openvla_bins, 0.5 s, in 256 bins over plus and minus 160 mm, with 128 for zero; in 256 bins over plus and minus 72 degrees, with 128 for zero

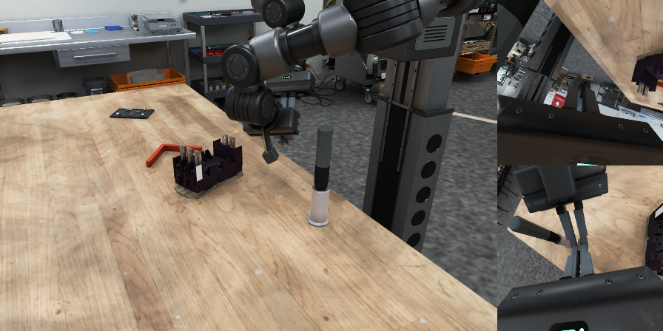R 91 -97 967, -9 98 -20, -91 0 41, 4. L 87 -71 957, 41 21 89, -91 0 42, 9. Base. Camera 540, -1 -90 -44

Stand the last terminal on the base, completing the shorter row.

128 128 128 128 128 128 0 125 127 123 128 128 128 51 128 128 128
